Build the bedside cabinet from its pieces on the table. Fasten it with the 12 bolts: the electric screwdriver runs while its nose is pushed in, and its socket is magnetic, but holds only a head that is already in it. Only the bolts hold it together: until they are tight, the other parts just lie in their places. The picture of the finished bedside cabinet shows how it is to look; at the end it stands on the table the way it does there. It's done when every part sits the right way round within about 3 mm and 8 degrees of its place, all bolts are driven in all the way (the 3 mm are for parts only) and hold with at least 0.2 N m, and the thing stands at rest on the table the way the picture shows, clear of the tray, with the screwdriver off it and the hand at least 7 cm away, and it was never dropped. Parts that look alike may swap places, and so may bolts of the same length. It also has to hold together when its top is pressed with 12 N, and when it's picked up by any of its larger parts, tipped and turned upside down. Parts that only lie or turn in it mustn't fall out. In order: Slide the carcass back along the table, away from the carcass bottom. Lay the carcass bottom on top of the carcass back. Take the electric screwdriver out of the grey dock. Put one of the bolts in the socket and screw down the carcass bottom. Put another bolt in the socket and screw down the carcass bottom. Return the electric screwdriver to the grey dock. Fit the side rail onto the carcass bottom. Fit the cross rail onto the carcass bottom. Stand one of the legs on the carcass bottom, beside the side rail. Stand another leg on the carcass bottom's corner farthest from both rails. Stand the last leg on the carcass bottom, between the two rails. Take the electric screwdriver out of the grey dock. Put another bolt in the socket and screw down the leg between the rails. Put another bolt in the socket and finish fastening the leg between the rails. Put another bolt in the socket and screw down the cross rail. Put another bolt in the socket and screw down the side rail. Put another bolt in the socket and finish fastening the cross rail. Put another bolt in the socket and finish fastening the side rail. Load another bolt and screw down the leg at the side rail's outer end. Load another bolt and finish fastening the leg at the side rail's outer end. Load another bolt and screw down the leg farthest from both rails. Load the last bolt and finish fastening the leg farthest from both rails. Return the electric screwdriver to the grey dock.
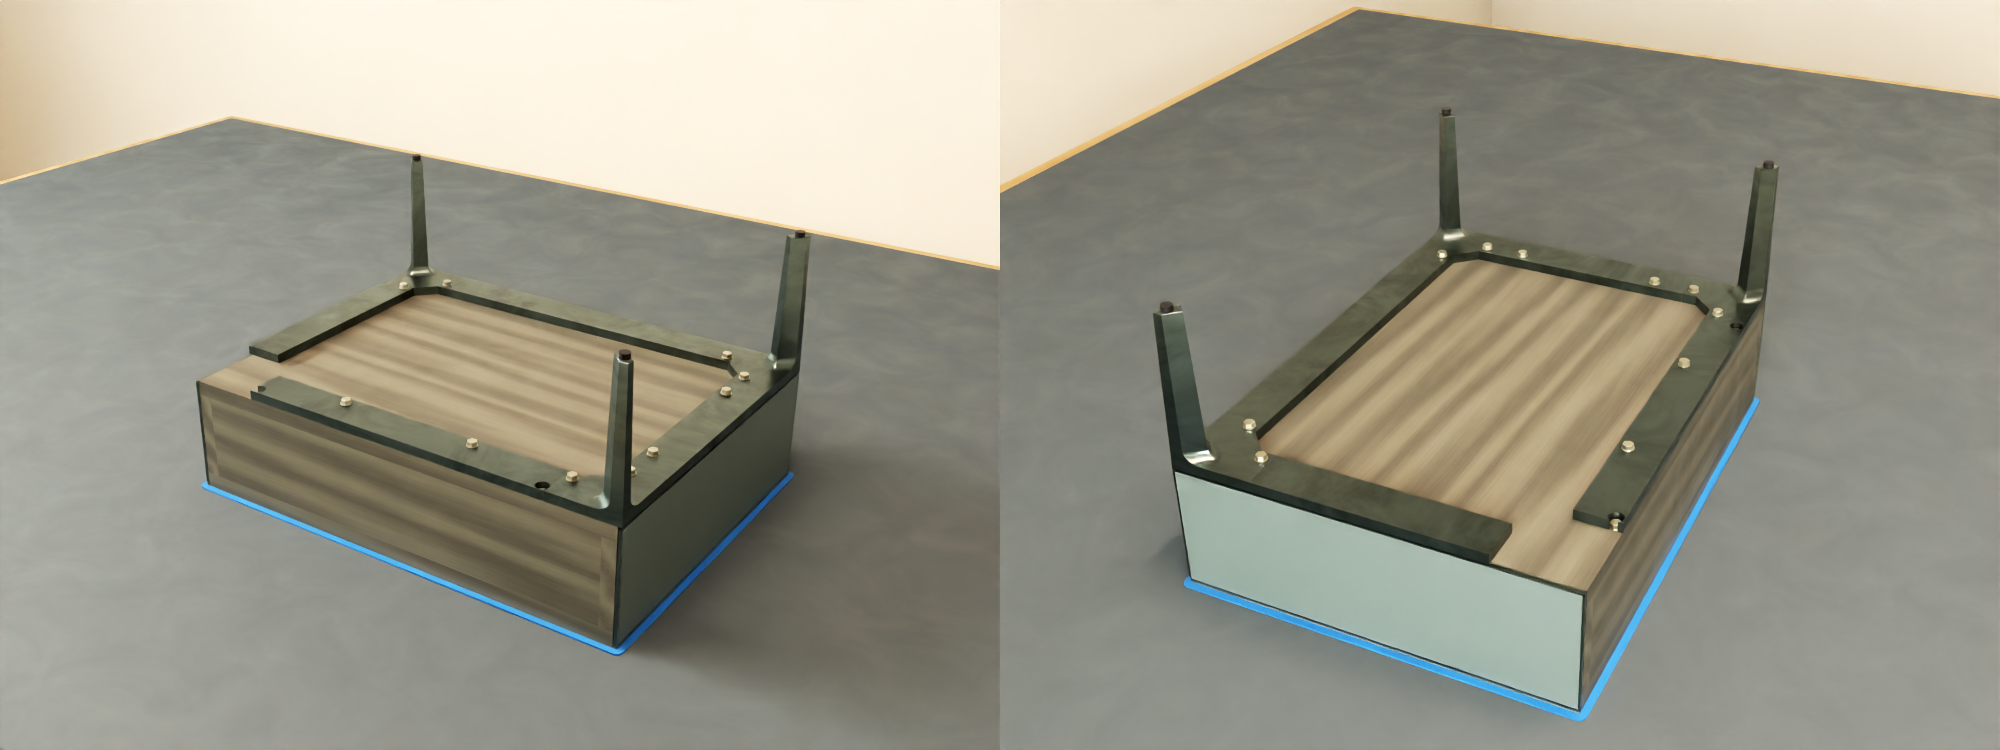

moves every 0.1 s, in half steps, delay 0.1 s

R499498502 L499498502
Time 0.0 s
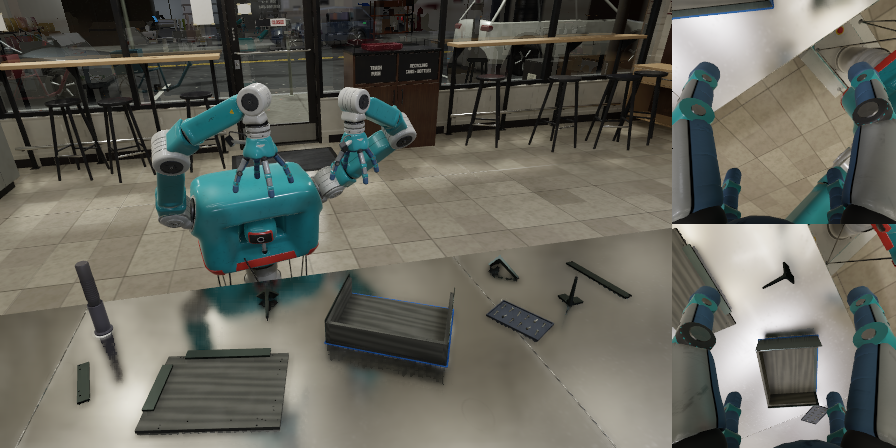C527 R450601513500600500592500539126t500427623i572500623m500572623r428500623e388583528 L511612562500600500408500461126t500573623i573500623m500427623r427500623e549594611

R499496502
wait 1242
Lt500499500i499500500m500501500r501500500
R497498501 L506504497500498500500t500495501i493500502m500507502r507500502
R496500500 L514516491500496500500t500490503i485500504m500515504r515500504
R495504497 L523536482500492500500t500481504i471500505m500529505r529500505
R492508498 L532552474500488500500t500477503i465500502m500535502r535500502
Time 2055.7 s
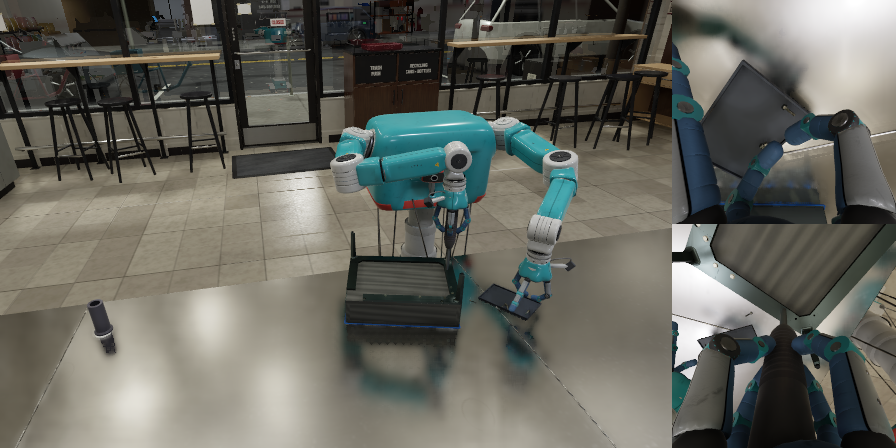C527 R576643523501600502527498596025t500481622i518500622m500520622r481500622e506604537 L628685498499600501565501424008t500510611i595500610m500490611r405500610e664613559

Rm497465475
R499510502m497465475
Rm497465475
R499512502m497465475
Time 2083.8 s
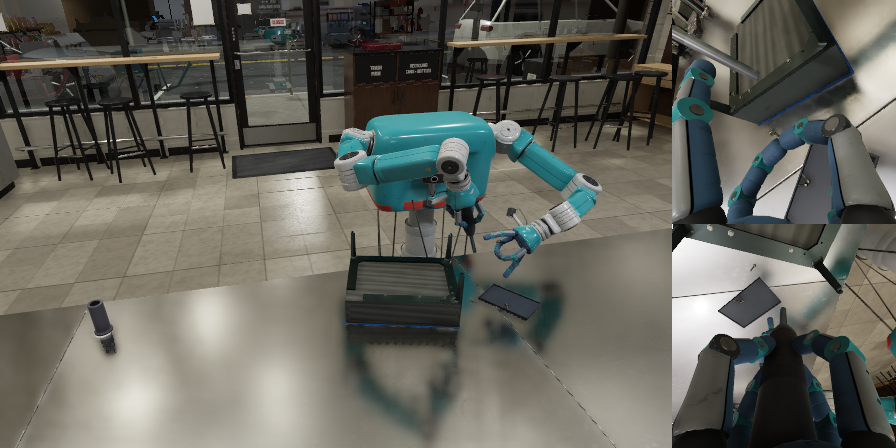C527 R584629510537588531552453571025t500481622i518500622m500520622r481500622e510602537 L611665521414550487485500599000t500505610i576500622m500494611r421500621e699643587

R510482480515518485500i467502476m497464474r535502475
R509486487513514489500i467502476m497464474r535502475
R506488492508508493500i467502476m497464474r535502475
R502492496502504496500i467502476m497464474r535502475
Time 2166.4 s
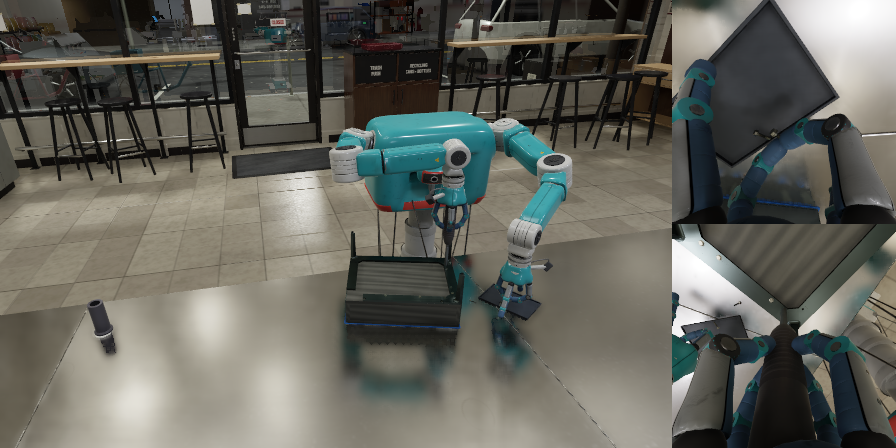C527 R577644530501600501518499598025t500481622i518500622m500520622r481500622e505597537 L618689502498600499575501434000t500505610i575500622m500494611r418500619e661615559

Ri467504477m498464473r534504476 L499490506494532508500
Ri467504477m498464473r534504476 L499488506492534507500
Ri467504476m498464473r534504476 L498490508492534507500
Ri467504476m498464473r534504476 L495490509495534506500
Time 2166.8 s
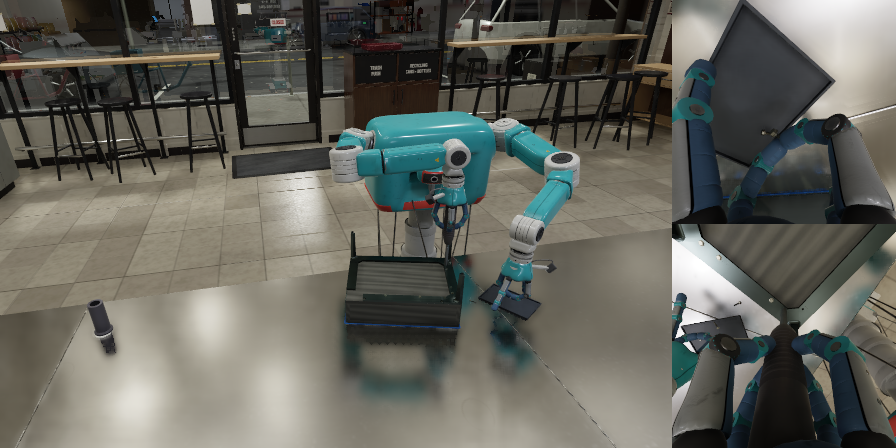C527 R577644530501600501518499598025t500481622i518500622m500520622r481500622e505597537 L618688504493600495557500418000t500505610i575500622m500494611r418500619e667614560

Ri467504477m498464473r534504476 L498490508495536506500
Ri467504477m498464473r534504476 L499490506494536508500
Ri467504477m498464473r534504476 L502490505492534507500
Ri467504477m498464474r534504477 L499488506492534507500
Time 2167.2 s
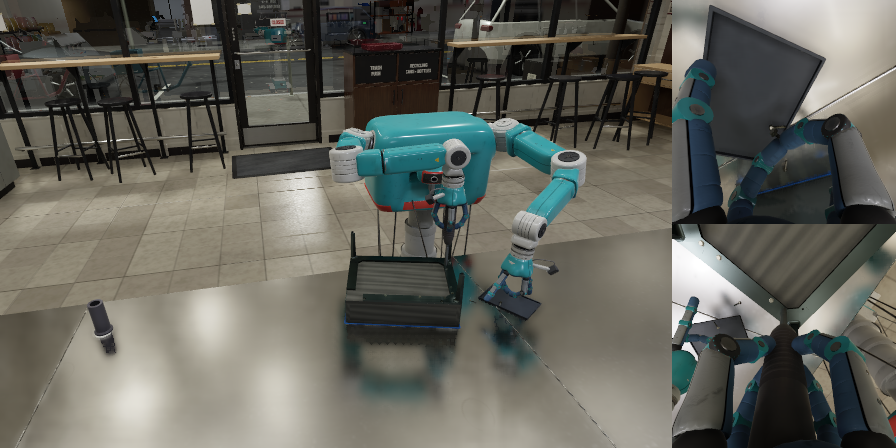C527 R577644530501600501518499598025t500481622i518500622m500520622r481500622e505597537 L617686505486599493533498406000t500505610i575500622m500494611r418500619e672614561

Ri467504477m498464474r534504477 L499488506494534508500
Ri467504476m498464473r534504476 L499490506494534508500
Ri467504477m498464473r534504476 L497488505492534507500
Ri467504477m498464473r534504476 L497488505495534506500
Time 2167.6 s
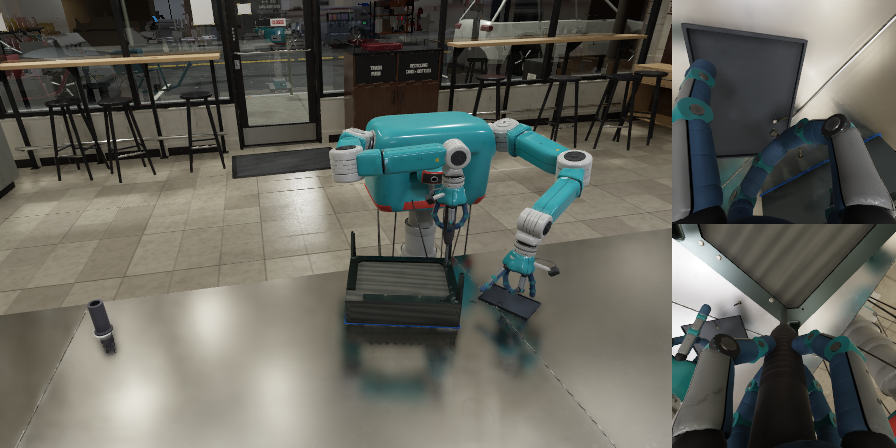C527 R577644530501600501518499598025t500481622i518500622m500520622r481500622e505597537 L617685506479597492511494401000t500505610i575500622m500494611r418500619e676615563

Ri467504477m498464474r534504477 L499490506495534506500
Ri467504477m498464474r534504477 L499492506492534507500
Ri467504476m498464473r534504476 L499490506492534507500
Ri467504477m498464473r534504476 L497490505492534507500
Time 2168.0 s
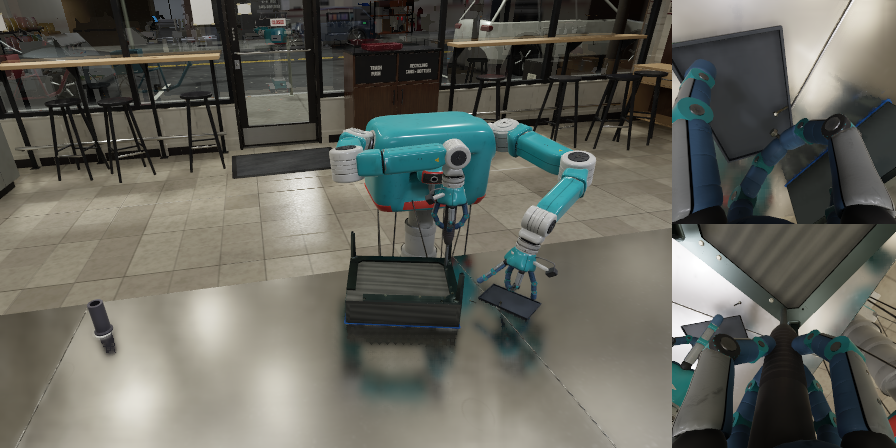C527 R577644530501600501518499598025t500481622i518500622m500520622r481500622e505597537 L616683508471596493482487403000t500505610i575500622m500494611r417500619e679616564

Ri467504477m498464473r534504476 L498490508490532506500
Ri467504477m498464473r534504476 L498490508488532505500
Ri467504477m498464474r534504477 L496488507486532506500
Ri467504477m498464474r534504477 L497488505483530507500
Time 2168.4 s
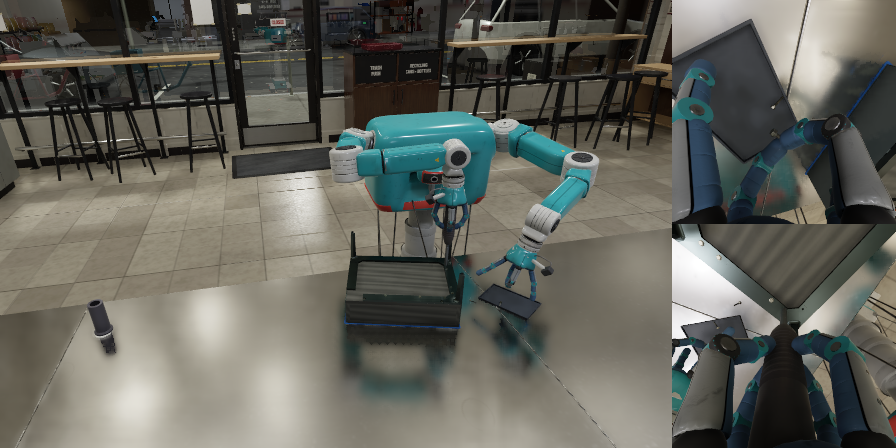C527 R577644530501600501518499598025t500481622i518500622m500520622r481500622e505597537 L616681509466594493461480410000t500505610i575500622m500494611r417500619e682617565

Ri467504476m498464473r534504476 L499488506481530506500
Ri467504477m498464473r534504476 L499488506482530504500
Ri467504477m498464473r534504476 L499488506482530504500
Ri467504477m498464473r534504476 L497490505483530507500
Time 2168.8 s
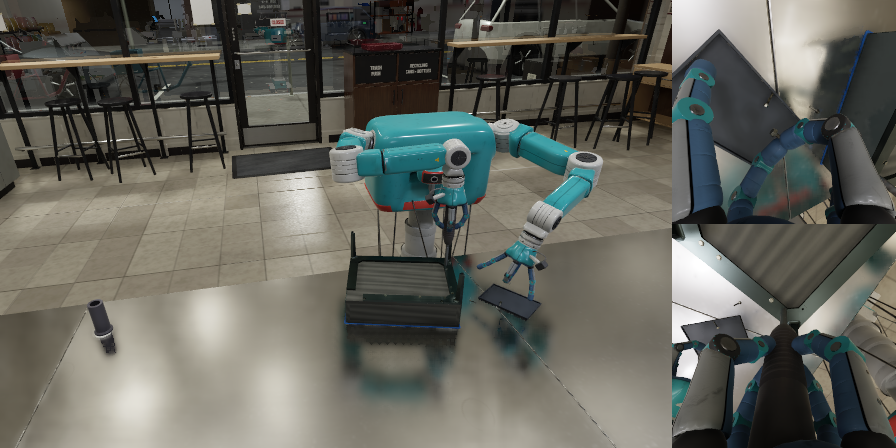C527 R577644530501600501518499598025t500481622i518500622m500520622r481500622e505597537 L616679510461591489443467425000t500505610i575500622m500494611r417500619e686618567

Ri467504477m498464474r534504477 L497490505483530507500
Ri467504477m498464474r534504477 L499490506481530506500
Ri467504476m498464473r534504476 L498492508481530506500
Ri467504477m498464473r534504476 L498492508482530504500
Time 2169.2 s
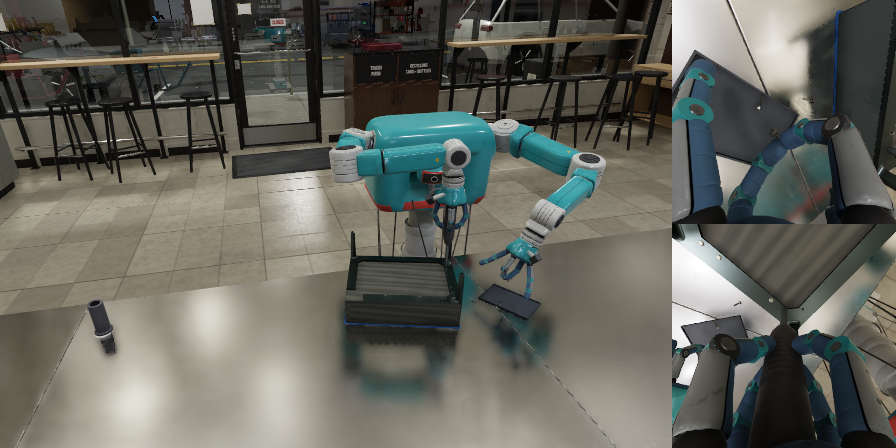C527 R577644530501600501518499598025t500481622i518500622m500520622r481500622e505597537 L615677512453587487428453449000t500505610i575500622m500494611r417500619e690620570

Ri467504477m498464473r534504476 L500490504482530504500
Ri467504477m498464474r534504477 L497492505481530506500
Ri467504477m498464474r534504477 L497492505481530506500
Ri467504477m498464473r534504476 L499492506482530504500
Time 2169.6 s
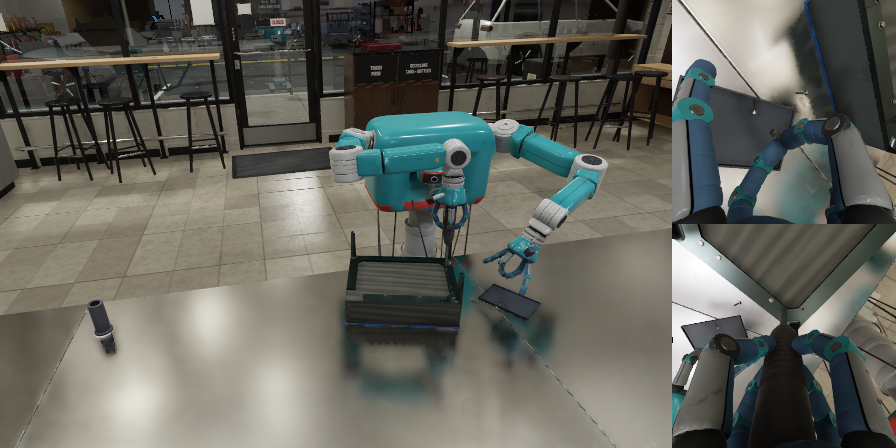C527 R577644530501600501518499598025t500481622i518500622m500520622r481500622e505597537 L614676513446583486421445474000t500505610i575500622m500494611r417500619e692622572

Ri467504477m498464473r534504476 L498490508484530505500
Ri467504477m498464473r534504476 L498490508483530507500
Ri467504477m498464474r534504477 L499490506481530506500
Ri467504477m498464474r534504477 L499490506479530505500
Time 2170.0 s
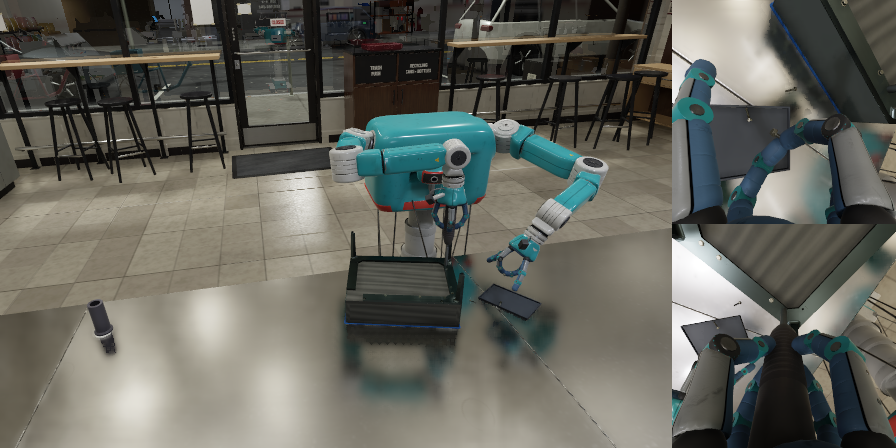C527 R577644530501600501518499598025t500481622i518500622m500520622r481500622e505597537 L614675514440579488420440500000t500505610i575500622m500494611r417500619e694625574

Ri467504477m498464473r534504476 L497488505478528504500
Ri467504477m498464473r534504476 L497488505476526503500e509502509
Ri467504477m498464473r534504476 L499488506475524505500
Ri467504477m498464474r534504477 L498490508473522504500
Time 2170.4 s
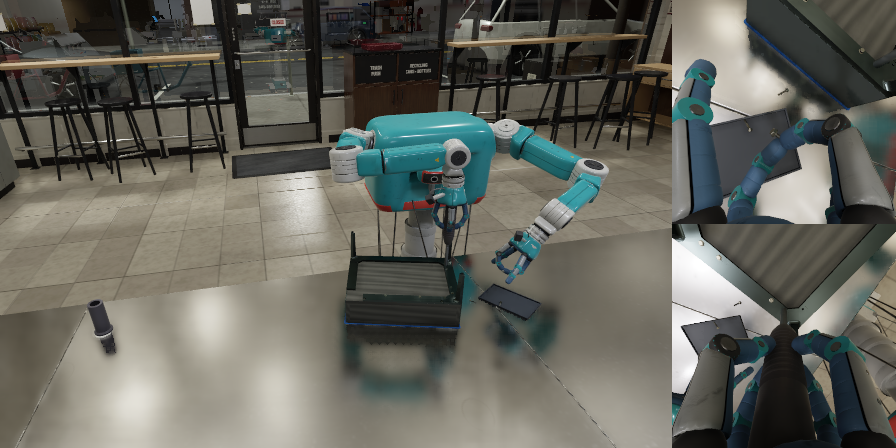C527 R577644530501600501518499598025t500481622i518500622m500520622r481500622e505597538 L614672515435575487425440527000t500505610i575500622m500494611r417500619e696626576

Ri467504477m498464474r534504477 L498492508473522504500
Ri467504477m498464473r534504476 L497490505473522504500
Ri467504477m498464473r534504476 L496490507473522504500
Ri467504477m498464473r534504476 L498490508473524504500
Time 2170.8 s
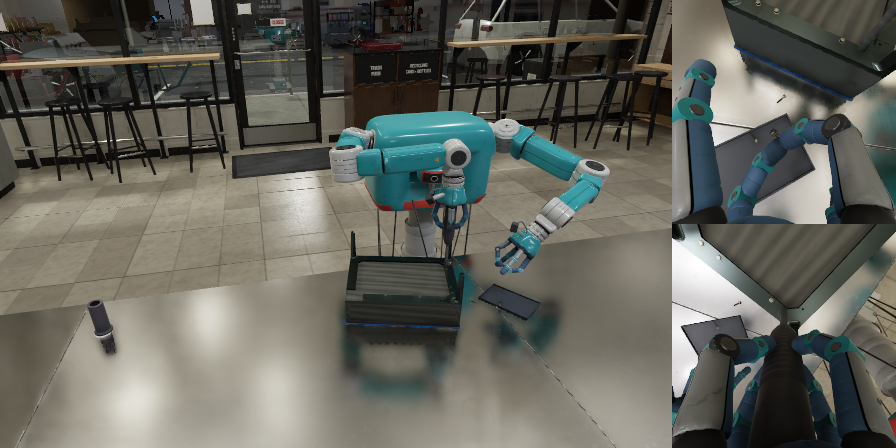C527 R577644530501600501518499598025t500481622i518500622m500520622r481500622e505597538 L613671517431571484432445548000t500505610i575500622m500494611r417500619e698628579

Ri467504477m498464474r534504477 L499490506472524506500
Ri467504477m498464473r534504476 L497490505472522506500
Ri467504477m498464473r534504476 L497492505473522504500
Ri467504477m498464473r534504476 L497490505473522504500
